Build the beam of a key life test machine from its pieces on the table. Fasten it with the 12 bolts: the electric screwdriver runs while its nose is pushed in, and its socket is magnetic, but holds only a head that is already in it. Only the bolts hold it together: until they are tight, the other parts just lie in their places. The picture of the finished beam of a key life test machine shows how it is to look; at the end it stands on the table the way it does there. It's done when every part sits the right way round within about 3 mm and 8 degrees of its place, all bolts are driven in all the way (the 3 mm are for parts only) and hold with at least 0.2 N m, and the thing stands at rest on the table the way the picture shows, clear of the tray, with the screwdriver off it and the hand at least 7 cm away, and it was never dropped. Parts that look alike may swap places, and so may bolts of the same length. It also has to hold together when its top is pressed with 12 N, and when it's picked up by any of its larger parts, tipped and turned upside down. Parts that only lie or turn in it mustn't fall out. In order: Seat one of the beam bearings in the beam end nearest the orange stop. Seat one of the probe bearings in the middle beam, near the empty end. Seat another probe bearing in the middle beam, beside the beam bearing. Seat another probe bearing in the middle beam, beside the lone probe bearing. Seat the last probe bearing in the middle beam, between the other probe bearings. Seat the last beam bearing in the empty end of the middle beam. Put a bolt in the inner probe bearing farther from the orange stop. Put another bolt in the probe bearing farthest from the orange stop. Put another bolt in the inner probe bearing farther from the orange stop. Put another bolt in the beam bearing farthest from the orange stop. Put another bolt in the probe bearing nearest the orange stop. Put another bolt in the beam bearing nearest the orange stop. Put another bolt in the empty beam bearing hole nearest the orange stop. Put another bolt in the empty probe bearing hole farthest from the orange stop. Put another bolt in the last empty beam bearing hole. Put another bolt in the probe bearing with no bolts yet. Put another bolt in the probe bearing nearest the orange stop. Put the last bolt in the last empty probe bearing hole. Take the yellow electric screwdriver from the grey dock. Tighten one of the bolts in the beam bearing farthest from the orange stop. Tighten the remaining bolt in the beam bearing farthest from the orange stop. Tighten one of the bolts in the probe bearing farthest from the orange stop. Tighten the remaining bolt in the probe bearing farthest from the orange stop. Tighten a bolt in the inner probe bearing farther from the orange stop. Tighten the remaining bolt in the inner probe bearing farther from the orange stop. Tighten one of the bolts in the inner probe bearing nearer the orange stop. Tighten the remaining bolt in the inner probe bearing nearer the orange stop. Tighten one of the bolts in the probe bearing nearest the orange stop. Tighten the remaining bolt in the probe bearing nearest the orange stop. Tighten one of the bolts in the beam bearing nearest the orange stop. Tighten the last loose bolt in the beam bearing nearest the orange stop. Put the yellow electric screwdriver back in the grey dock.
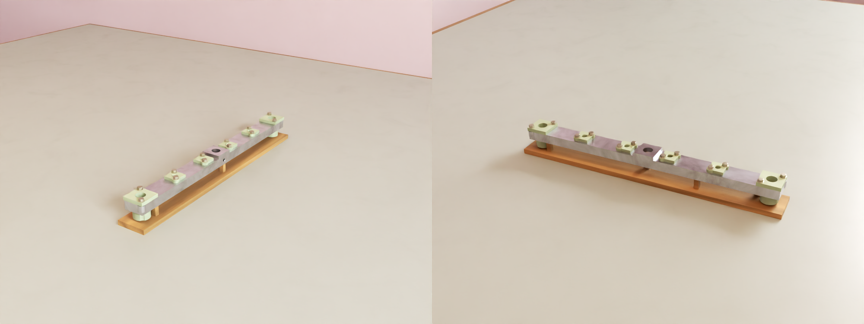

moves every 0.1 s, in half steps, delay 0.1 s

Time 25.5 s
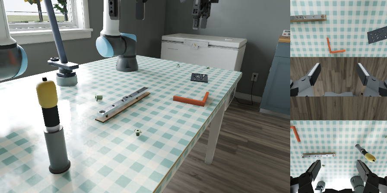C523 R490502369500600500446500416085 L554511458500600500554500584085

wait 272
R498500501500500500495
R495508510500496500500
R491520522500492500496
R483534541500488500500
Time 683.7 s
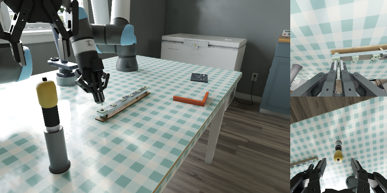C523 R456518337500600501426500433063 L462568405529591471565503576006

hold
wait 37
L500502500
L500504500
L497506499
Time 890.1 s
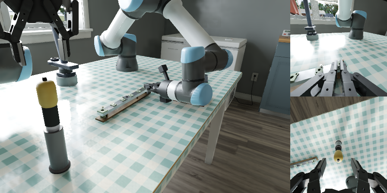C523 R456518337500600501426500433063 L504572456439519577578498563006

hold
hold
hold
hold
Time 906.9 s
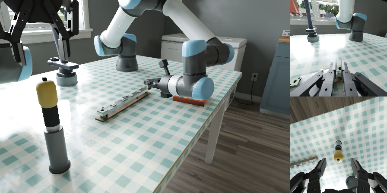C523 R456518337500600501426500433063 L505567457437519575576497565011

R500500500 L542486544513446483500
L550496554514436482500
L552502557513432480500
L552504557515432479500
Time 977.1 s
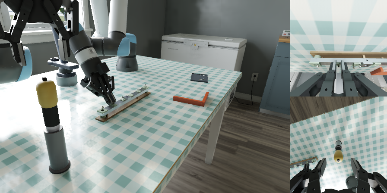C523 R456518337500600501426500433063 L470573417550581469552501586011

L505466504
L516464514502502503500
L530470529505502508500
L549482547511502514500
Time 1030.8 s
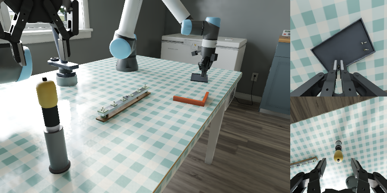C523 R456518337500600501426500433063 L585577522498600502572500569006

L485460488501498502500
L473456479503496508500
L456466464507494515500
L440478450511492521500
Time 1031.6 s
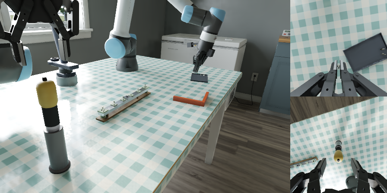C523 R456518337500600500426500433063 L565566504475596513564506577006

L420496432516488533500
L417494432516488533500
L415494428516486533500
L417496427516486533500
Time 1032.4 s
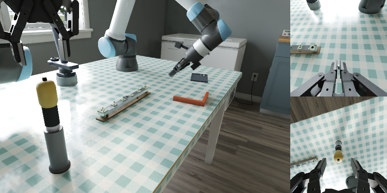C523 R456518337500600500426500433063 L531564476435572525545510589006

L416498434516486533500
L419496435516486533500
L424496432516486533500
L426494428516486533500
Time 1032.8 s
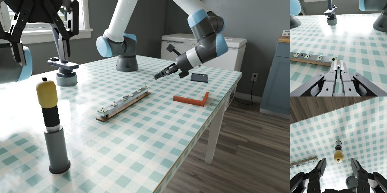C523 R456518337500600500426500433063 L513563461418552526535508594006

L427492425516486533500
L428494427515486531500
L434502440514486529500
L448512455510488524500
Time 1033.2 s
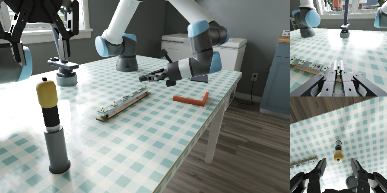C523 R456518337500600500426500433063 L495561444406527522524502597006

L470522471507492515500
L486530485503496508500
L495532496
L497528499
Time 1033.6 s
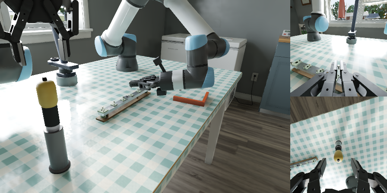C523 R456518337500600501426500433063 L489565438403517519520500598006

L500518500
L502510499
hold
hold
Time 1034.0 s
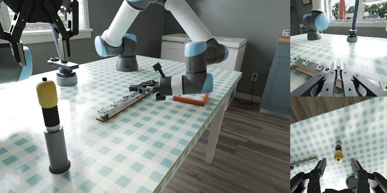C523 R456518337500600501426500433063 L489569438403516519519500598006

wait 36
L500502500
L501504502
L501506502
hold
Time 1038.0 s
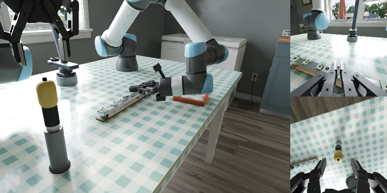C523 R456518337500600501426500433063 L489570438403517519519500598006

L502504499
L502504499
L500504500
L498504501
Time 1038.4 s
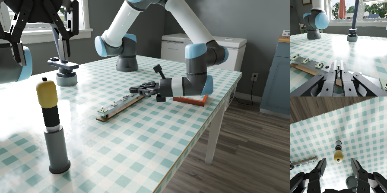C523 R456518337500600501426500433063 L489571438403516519519500598006

L498506501
hold
L500504500
L497504499
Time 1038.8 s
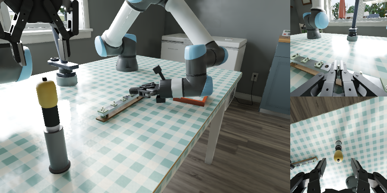C523 R456518337500600501426500433063 L489572438403516519519500598006

L497504499
L500504500
L501506502
L500500500
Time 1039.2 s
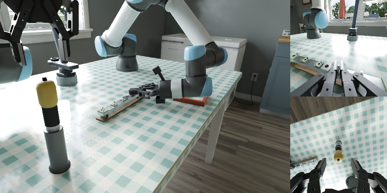C523 R456518337500600501426500433063 L489572438403516519519500598006

hold
hold
hold
hold
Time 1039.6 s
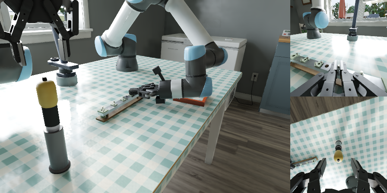C523 R456518337500600501426500433063 L489572438403517519519500598006

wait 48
L503500501
hold
L503502501
hold
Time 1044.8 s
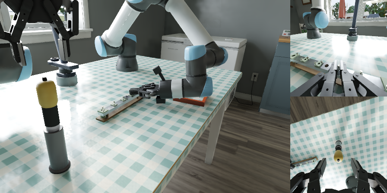C523 R456518337500600501426500433063 L489572438403517519519500598006

hold
L498502501
L496502500
hold
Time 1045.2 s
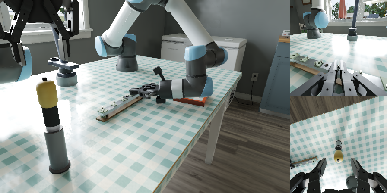C523 R456518337500600501426500433063 L489572438403516519519500598006

L498500497
hold
L502500499
hold
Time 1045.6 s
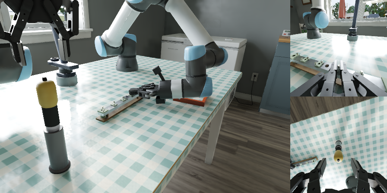C523 R456518337500600501426500433063 L489572438403517519519500598006

L503500501
hold
hold
L499500498500500500505
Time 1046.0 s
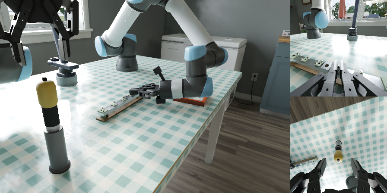C523 R456518337500600501426500433063 L489572438403516519519500598006

hold
hold
hold
L500498500
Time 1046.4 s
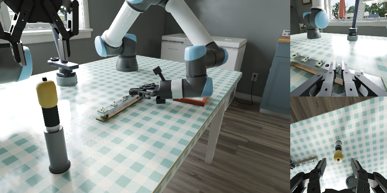C523 R456518337500600501426500433063 L489572438403516519519500598011

hold
L501492502
L501482502
L502474503
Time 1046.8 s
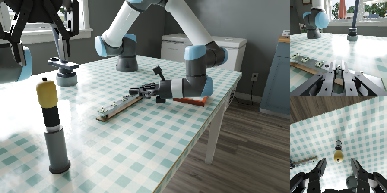C523 R456518337500600501426500433063 L489572438403516519519500598011

L507466507494502499500
L517464520485508495500
L532474536468516490500
L546490551454524484500
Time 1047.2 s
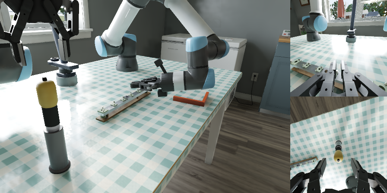C523 R456518337500600501426500433063 L491565440404519520521505598011

L559500564447530479500
L569504572444534478500
L571504576445538476500
L570504574447542472500
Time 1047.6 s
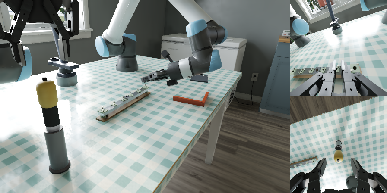C523 R456518337500600501426500433063 L503564454413541527543536583011

L573506575451546471500
L576506575456548471500
L576506575461550468500
L573504575467550466500
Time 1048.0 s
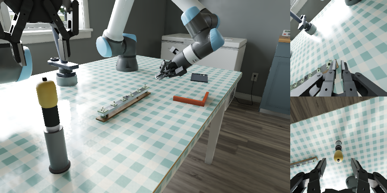C523 R456518337500600501426500433063 L522565473437571532576550541011

L570500574474550467500
L570498574479550466500
L573500575485550465500
L574502576491550463500
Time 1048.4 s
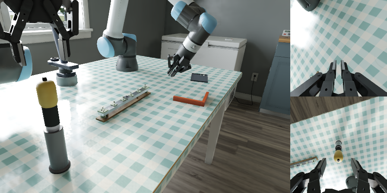C523 R456518337500600501426500433063 L535565487464587534593536505011

L577500574498548463500
L578500571504544465500
L575500574509542466500
L572500577515540464500
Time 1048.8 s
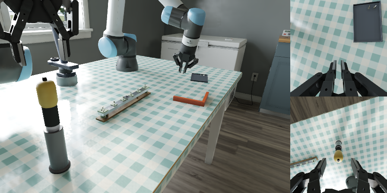C523 R456518337500600501426500433063 L552566503499593537595513471011

L571500579521536466500
L571498579525532468500
L569498577530526472500
L569498577534522472500
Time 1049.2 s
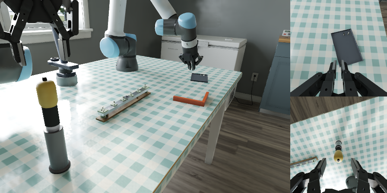C523 R456518337500600501426500433063 L568565520531584545585497447011

L567502573535518473500
L560510566534512479500
L544522548526506486500
L528530530517504489500
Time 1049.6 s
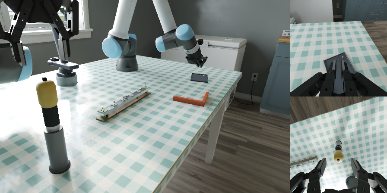C523 R456518337500600501426500433063 L583566536550565557576498435011

L514536515510502494500
L504538507
L501530502
L500518500
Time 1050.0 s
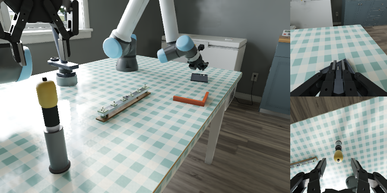C523 R456518337500600501426500433063 L587573541554558561575500434011

L502508499
hold
hold
hold
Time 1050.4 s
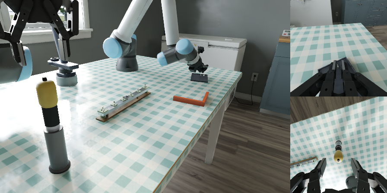C523 R456518337500600501426500433063 L587575541554558562575500434011

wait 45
L498504501
L498508501
L501508502
L501508502
L500510500
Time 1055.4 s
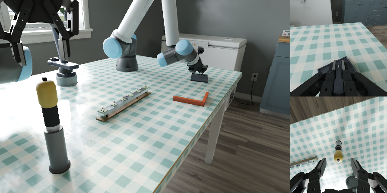C523 R456518337500600501426500433063 L587576541554557562575500434011

L499510498
L499508498
L499506498
L500506500
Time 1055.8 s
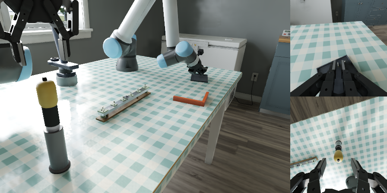C523 R456518337500600501426500433063 L587578541554558562575500434011

L500506500
L500506500
L500500500
hold
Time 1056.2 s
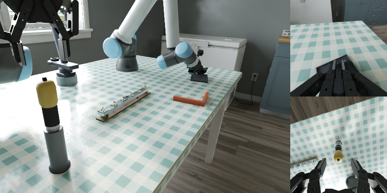C523 R456518337500600501426500433063 L587579541554557562575500434011

hold
hold
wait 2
L500500500500500500494
L500500500500500500494
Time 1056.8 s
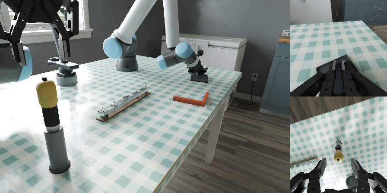C523 R456518337500600501426500433063 L587579541554557562575500434011

hold
hold
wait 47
L500496500
L498490501
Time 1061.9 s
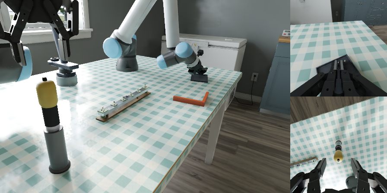C523 R456518337500600501426500433063 L587579541554557562575500434005

L498484501
L498484501
L498490501
hold
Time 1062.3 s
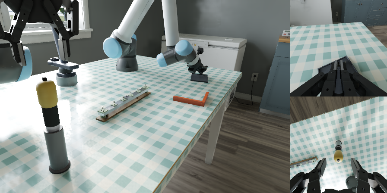C523 R456518337500600501426500433063 L586576541554557562575500434005

hold
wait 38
L500496500
L499488498
L496476493
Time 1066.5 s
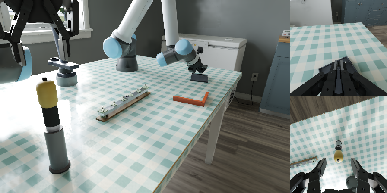C523 R456518337500600501426500433063 L586576541554557562575500434005

L490462485498502501500
L481456474497506507500
L463462457493512516500
L445476442489516524500
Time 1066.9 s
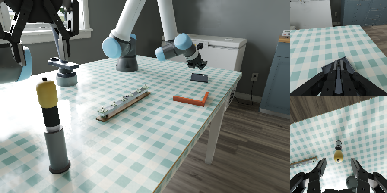C523 R456518337500600501426500433063 L584568538554559560574501433005

L433490431488520529500
L428496423485522533500
L429496421484522534500
L431494420484522534500
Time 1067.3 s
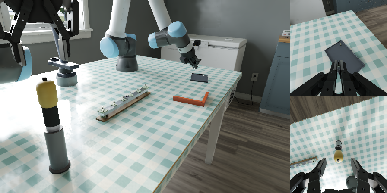C523 R456518337500600501426500433063 L570565523549574547562508422005

L429496421484524534500
L429498424484524534500
L428500423484522534500
L428500423485522536500
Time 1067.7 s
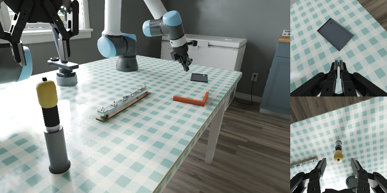C523 R456518337500600501426500433063 L554564506536588530545512411005

L426498424485524536500
L424498425484524534500
L426496424484522534500
L427494421483524537500
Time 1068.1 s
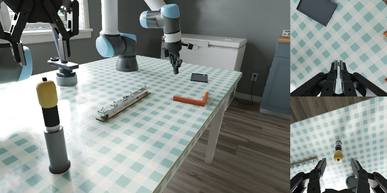C523 R456518337500600501426500433063 L538564489518597516526511404005

L428494420483524537500
L429492421484522534500
L431488423484522534500
L431490423484524534500
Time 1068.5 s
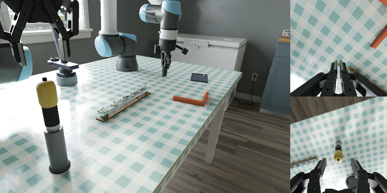C523 R456518337500600500426500433063 L521562472494600504506504400005

L428494420484524534500
L432500425485522533500
L439502432486520530500
L450506444486516527500
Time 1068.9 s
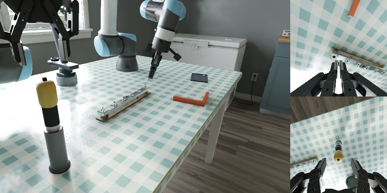C523 R456518337500600500426500433063 L506561456471596497488493401005

L469516463490510518500
L486526481495506510500
L496532490
L501530497
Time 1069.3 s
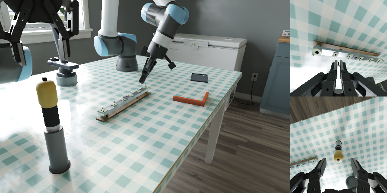C523 R456518337500600500426500433063 L498564447458591495481485403005

L502522499
L502514499
hold
hold
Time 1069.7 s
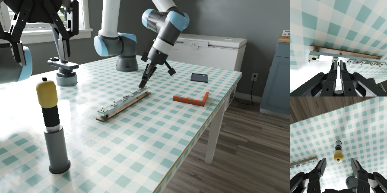C523 R456518337500600501426500433063 L498569446457590494481485403005

hold
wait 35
L500502500
L500506500
L499510498
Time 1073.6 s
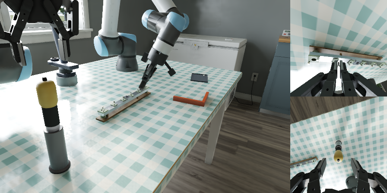C523 R456518337500600501426500433063 L498569446458590494481485403005

L498508501
L498506501
L498504501
L498506501
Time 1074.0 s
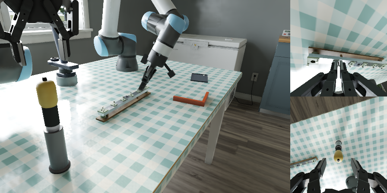C523 R456518337500600501426500433063 L498571446457590494481485403005

hold
L500500500
hold
hold
